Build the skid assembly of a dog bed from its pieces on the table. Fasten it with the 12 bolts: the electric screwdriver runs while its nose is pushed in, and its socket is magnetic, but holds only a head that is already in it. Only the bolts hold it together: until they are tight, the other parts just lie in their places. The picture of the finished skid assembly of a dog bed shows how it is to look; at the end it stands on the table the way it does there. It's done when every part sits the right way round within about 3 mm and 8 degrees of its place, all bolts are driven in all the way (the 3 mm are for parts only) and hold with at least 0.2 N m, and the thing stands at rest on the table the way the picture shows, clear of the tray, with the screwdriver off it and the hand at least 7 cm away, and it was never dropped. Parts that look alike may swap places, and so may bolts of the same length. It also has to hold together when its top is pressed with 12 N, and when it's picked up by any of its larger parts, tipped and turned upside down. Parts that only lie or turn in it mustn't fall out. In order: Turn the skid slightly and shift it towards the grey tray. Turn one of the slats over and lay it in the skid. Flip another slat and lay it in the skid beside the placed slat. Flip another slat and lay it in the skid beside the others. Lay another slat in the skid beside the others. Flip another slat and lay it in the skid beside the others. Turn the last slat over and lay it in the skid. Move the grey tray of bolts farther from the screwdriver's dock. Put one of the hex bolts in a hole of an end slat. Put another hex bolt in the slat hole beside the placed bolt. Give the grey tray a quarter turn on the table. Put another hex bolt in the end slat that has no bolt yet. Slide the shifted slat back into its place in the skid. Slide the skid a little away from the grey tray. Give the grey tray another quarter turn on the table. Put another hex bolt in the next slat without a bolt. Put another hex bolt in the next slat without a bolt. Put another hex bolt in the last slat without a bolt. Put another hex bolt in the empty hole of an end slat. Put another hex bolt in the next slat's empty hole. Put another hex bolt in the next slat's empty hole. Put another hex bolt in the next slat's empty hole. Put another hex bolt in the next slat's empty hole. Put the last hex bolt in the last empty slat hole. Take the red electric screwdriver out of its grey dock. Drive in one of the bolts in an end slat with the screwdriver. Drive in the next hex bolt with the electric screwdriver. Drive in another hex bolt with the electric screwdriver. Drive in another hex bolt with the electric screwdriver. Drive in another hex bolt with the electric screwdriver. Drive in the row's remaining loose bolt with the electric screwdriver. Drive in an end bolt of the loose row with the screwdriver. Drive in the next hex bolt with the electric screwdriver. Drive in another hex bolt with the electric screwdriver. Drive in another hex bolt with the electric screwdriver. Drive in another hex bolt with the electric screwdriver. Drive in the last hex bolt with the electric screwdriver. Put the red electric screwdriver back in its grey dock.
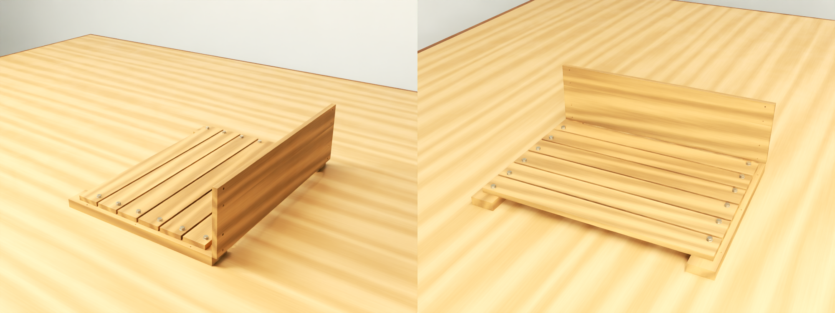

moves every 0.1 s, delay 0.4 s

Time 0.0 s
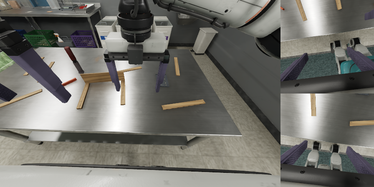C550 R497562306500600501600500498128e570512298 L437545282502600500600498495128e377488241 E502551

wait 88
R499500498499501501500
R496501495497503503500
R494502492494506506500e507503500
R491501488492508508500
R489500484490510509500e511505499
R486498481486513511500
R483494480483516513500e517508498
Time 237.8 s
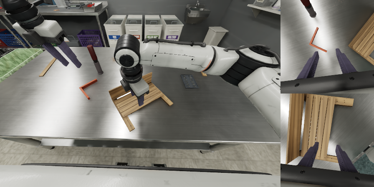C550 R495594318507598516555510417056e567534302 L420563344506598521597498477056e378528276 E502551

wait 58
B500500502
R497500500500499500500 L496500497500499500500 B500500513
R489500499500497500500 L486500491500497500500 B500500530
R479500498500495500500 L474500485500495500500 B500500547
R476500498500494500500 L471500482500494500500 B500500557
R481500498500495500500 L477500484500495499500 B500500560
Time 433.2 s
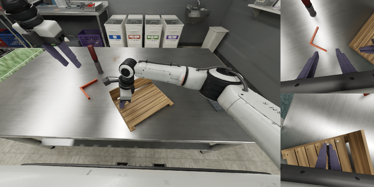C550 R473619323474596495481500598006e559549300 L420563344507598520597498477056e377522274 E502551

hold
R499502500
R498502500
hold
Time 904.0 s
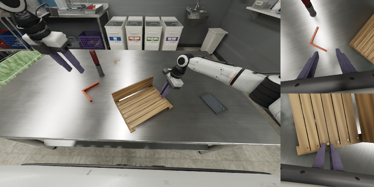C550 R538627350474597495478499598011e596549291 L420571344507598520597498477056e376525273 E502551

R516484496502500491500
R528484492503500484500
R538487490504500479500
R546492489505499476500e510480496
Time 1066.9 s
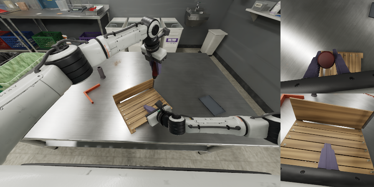C550 R508631329459561568585499552000e607570274 L525591369527594522565499424037e453534305 E502551

hold
hold
hold
hold
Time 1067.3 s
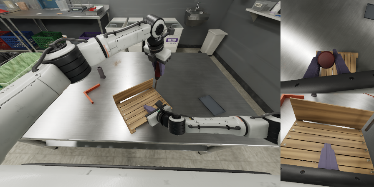C550 R508631329459561568585499552000e607570274 L527590365527594522565499424037e452534305 E502551

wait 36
L500500500
L500504500
L500509500
L500512501
L500513501
L500511500e500503500
Re500502500 L500508500
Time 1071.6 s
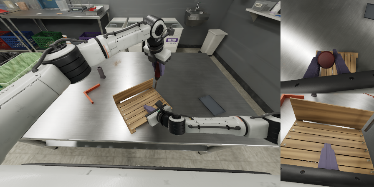C550 R508631329459561568585499552000e607570274 L527591365527594522565499424037e452535305 E502551

L500506500e500502500
L500508500
L499509500
L499509500
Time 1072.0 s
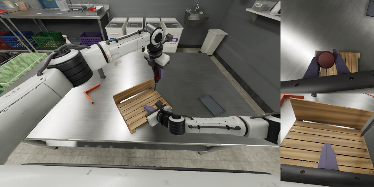C550 R508632329459561568585499552000e607571273 L527598365527594522565499424037e452539304 E502551

L499508500
hold
hold
hold
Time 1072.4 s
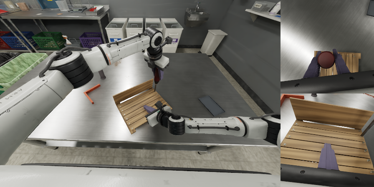C550 R508632330459561568585499552000e607571274 L527599366527594522565499424037e452539305 E502551

hold
hold
hold
L500506500
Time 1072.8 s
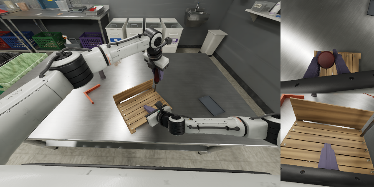C550 R508632330459561568585499552000e607571274 L527599366527594522565499424037e452539305 E502551

hold
hold
L500506501
L500507501
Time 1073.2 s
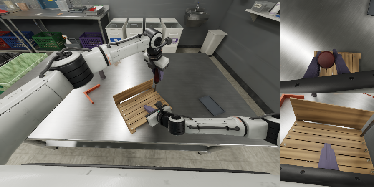C550 R508632330459561568585499552000e607571273 L527599366527594522565499424037e452539305 E502551

hold
hold
L500507500
hold
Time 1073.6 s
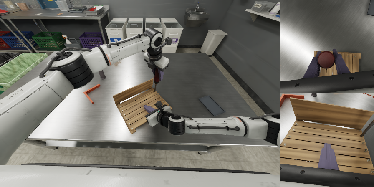C550 R508632330459561568585499552000e607571273 L527600366527594522565499424037e453539305 E502551

hold
hold
L500507501
hold
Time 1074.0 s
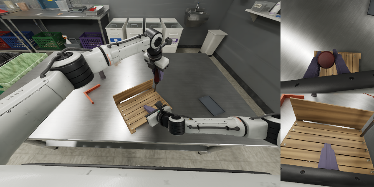C550 R508632330459561568585499552000e607571274 L527600366527594522565499424037e453539305 E502551

L500508500
hold
hold
hold
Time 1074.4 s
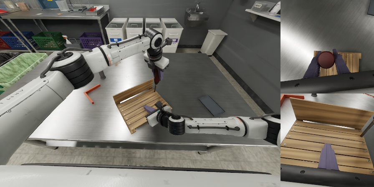C550 R508632330459561568585499552000e607571274 L527600366527594522565499424037e453539305 E502551

L500508501
hold
L500508500
hold
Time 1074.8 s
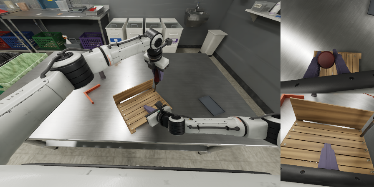C550 R508632330459561568585499552000e607571274 L527600366527594522565499424037e453540305 E502551

hold
hold
hold
hold
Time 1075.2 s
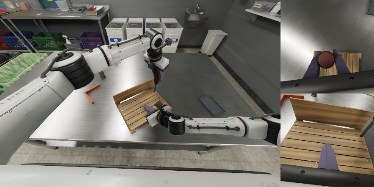C550 R508632330459561568585499552000e607571274 L527600366527594522565499424037e453540305 E502551

hold
hold
hold
hold
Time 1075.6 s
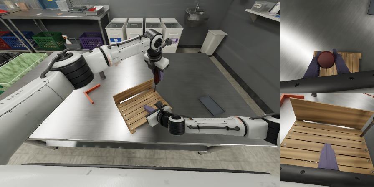C550 R508632330459561568585499552000e607571274 L527601366527594522566499425037e453540305 E502551

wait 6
L500505500
L500501500
L500496500
L500492500
L500485499
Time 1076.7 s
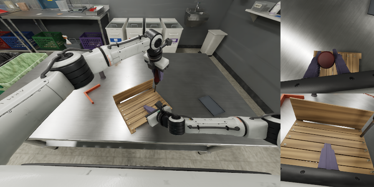C550 R508632330459561568585499552000e607571274 L527600366527594522565499424037e453540305 E502551

L502479496
L506482490
L509486486
L509492485
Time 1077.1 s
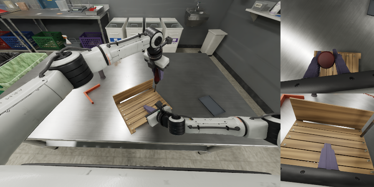C550 R508632329459561568585499552000e607570273 L527597365527594522565499424037e452538304 E502551

L507497489
L503499494
hold
hold
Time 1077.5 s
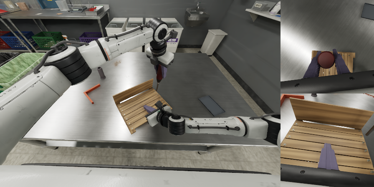C550 R508632329459561568585499552000e607570273 L531591360527594522565499424037e452535305 E502551

hold
hold
hold
hold
